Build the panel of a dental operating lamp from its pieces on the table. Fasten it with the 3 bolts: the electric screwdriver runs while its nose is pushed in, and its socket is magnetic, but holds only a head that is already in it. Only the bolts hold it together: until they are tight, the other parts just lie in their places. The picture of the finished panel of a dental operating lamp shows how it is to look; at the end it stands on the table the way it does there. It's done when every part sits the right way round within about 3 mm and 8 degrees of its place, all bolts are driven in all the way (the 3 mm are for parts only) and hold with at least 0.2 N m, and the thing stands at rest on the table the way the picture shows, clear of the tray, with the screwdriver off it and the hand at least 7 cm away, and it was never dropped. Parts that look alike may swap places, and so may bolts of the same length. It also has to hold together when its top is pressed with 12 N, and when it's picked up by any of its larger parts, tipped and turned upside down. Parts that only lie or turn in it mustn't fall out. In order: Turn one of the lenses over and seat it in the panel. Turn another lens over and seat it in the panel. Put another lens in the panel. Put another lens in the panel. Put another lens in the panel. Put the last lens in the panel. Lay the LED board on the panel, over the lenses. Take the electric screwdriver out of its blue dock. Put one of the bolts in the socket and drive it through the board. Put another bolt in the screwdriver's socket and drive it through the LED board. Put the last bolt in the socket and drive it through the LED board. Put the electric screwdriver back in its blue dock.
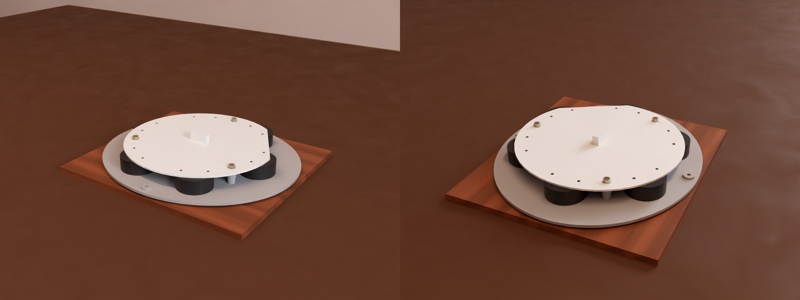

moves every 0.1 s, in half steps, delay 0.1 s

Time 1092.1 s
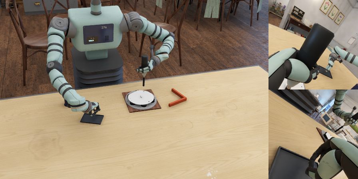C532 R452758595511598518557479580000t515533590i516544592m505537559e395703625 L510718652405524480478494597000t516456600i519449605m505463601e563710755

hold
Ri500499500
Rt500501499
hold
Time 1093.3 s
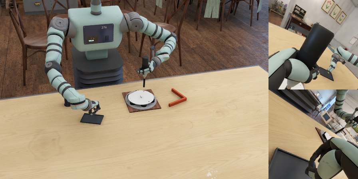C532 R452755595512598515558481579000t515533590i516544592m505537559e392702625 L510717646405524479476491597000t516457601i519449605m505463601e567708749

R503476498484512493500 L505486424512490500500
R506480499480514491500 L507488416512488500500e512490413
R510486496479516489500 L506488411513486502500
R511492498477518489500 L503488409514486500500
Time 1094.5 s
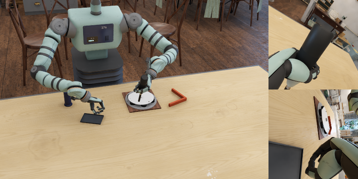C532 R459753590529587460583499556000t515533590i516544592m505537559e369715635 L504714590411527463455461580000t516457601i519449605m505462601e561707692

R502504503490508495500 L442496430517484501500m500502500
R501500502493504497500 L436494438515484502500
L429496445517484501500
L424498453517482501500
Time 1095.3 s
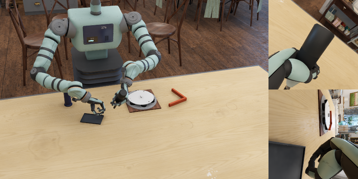C532 R460755590530582451586500552000t515533590i516543591m505537559e367718639 L473716562419533451442439555000t517457601i519449605m505462602e527701661

L458504493509490499500
L471502499504494500500
L485502502503496501500
L493502504
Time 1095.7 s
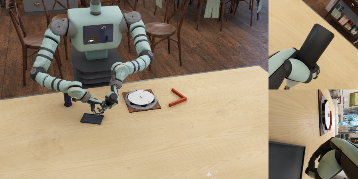C532 R459755590530582451586500552000t515533590i516543591m505537559e367718639 L465718560421535449440436549000t517457601i519449605m505462602e520700658

Lt501491495
hold
hold
Lt501491496
hold
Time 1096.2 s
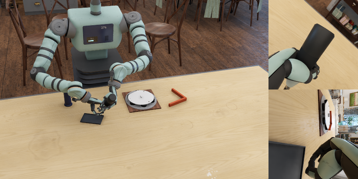C532 R460755590530582451586500552000t515533590i516543591m505537559e367718639 L464719560422535449440436547000t516457600i519449605m505462602e519700658

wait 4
Lm499502498
hold
hold
hold
Lm500502500
hold
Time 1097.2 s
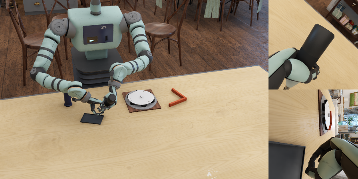C532 R460755590530582451586500552000t515533590i516543591m505537559e367718639 L464719560422535449440436547000t516457600i519449605m504463601e519700658

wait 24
Lm500502498
hold
hold
Lm500502500
Lm500501500
hold
Lm500502499
hold
hold
hold
hold
hold
hold
hold
hold
hold
hold
hold
L501498506500502500500
L502506511498502504500
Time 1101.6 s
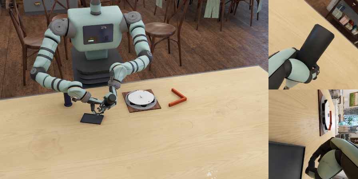C532 R459755590530582451586500552000t515533590i516543591m505537559e367718639 L464719560422535449440436548000t516457600i519449605m504463601e520700658

L502516515494504509500
L503526520491506512500
L501528521493506511500
L500524519495504508500
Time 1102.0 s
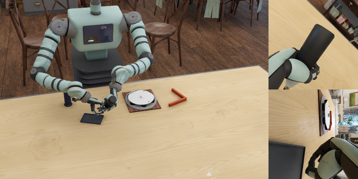C532 R459755590530582451586500552000t515533590i516543591m505537559e367718639 L464723562418528450446434552000t516457600i519449605m504463601e522706661

L500514514
L499506510
hold
L499496506
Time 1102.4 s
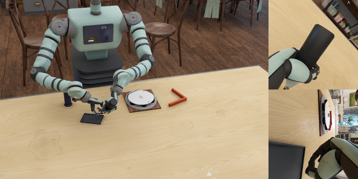C532 R460755590530582451586500552000t515533590i516543591m505537559e367718639 L464727565416524451449433554000t516457600i519449605m504463601e523710664

hold
hold
hold
hold
hold
Li499507498
hold
Lm500501500
hold
hold
Lm500502499
hold
hold
hold
hold
hold
hold
hold
hold
hold
hold
hold
hold
hold
hold
hold
hold
Lt501491496
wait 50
Lt502491495
hold
hold
Lt502491496
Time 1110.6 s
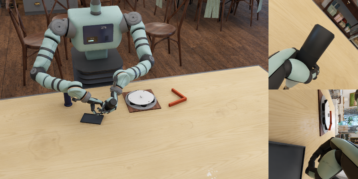C532 R460755590530582451586500552000t515533590i516543591m505537559e367718639 L463727565416524451449433554000t516457600i519449605m504463602e523710664

hold
hold
hold
hold
hold
hold
hold
hold
hold
hold
hold
hold
hold
hold
hold
hold
hold
hold
Lt501491496
hold
hold
hold
hold
hold
hold
hold
hold
hold
hold
hold
hold
hold
hold
hold
hold
hold
Lt502491496
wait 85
R503494501
R505488497
R507484493
R508482490
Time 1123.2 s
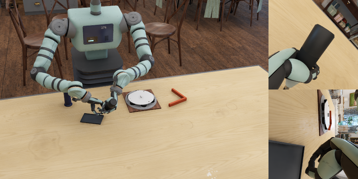C532 R460754589530582451586500552000t515533590i516543591m505537559e368718638 L463727565416524451449433554000t516457601i519449605m504463602e523710664

R506484491
R505484497
R504488500
R503492501
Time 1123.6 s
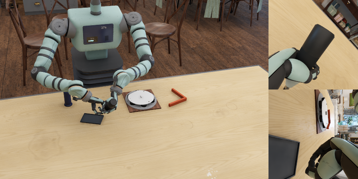C532 R461752587530582451586500552000t515533590i516543591m505537559e369716636 L463727565416524451449433554000t516457601i519449605m504463602e523710664

R501494502
R500494500
hold
Lt501491495
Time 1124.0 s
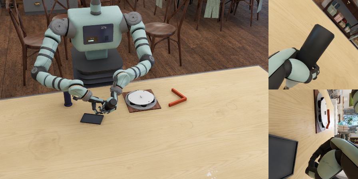C532 R462751586530582451586500552000t515533590i516543591m505537559e370716636 L463727565416524451449433554000t516457601i519449605m504463602e523710664

hold
hold
Lt501491496
R501496502
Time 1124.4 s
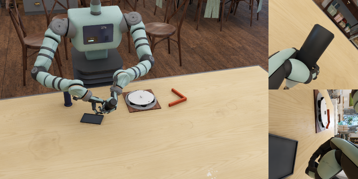C532 R462751586530582451586500552000t515533590i516543591m505537559e370716636 L463727565416524451449433554000t516456600i519449605m504463602e523710664

hold
R504496502
hold
R503494505
hold
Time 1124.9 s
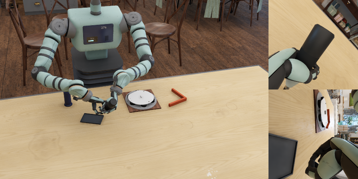C532 R462751586530582451586500552000t515533590i516543591m505537559e370716636 L463727565416524451449433554000t516457600i519449605m504463602e523710664

R498494504
R497494502
R498496501
R500496500
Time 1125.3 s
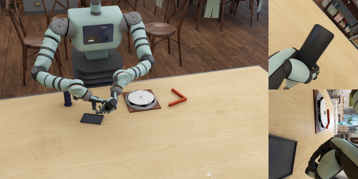C532 R462750587530582451586500552000t515533590i516544591m505537559e370716636 L463727565416524451449433554000t516457600i519449605m504463602e523710664

R502496499
R503496501
R502498503
R502498503
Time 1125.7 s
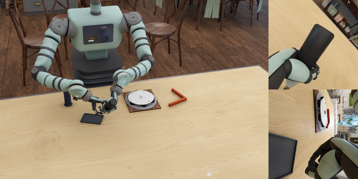C532 R462750586530582451586500552000t516533590i516544591m505537559e370715636 L463727565416524451449433554000t516457600i519449605m504463602e523710664

R500496504
hold
hold
R500498504
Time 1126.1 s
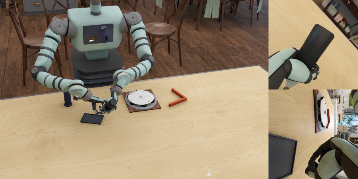C532 R462751586530582451586500552000t515533590i516544591m505537559e370716636 L463727565416524451449433554000t516457600i519449605m504463602e523710664

R499500506
R497504507 L501494502
R495508510 L503490501
R492512514 L505480497
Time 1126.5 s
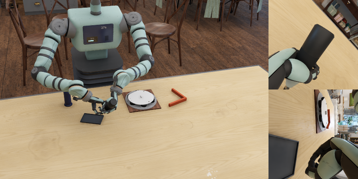C532 R461752587530582451586500552000t515533590i516543591m505537559e369716637 L464727565416524451449433554000t516457600i519449605m504463602e523710664

R488516519i500499500 L506470491
R488512519 L507466489
L507464489
L506464491
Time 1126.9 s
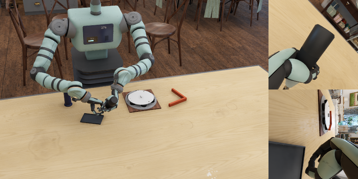C532 R459755590530582451586500552000t515533590i516543591m505537559e367718639 L465722562416524451449433554000t516457600i519449605m504463602e523707662

L507474496t502491496
L506484499
L503492501
hold
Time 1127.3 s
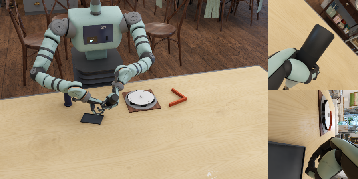C532 R459755590530582451586500552000t515533590i516543591m505537559e367718639 L466718560416524451449433554000t516457600i519449605m504463602e523704661

hold
L500494504
hold
hold
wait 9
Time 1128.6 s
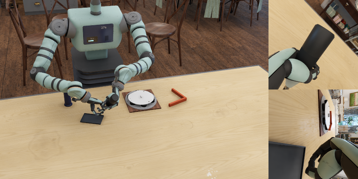C532 R459755590530582451586500552000t515533590i516543591m505537559e367718639 L466718560416524451449433554000t516457600i519449605m504463602e523704661

hold
hold
hold
hold
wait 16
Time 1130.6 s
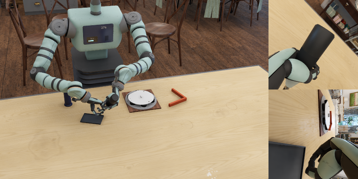C532 R459755590530582451586500552000t515533590i516543591m505537559e367718639 L466718560416524451449433554000t516457600i519449605m504463602e523704661

hold
hold
hold
hold
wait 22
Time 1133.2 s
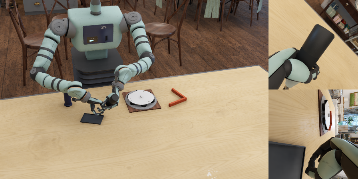C532 R459755590530582451586500552000t515533590i516543591m505537559e367718639 L466718560416524451449433554000t516457600i519449605m504463602e523704661

hold
hold
hold
hold
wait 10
